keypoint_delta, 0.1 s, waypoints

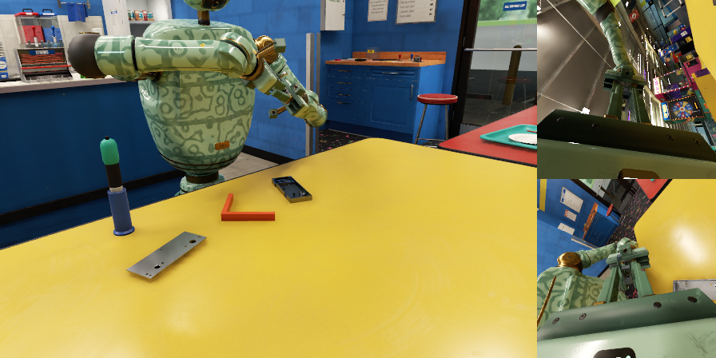R 21 99 1006, 48 35 81, 50 64 -58, 27. L 10 124 1025, -49 -33 -80, 51 64 -58, 14. Base. Camera 411, -1 35 94, 100 3 0

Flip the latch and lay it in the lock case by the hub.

R499501500504503495497493504 L501499500497497504503506496 B500500500
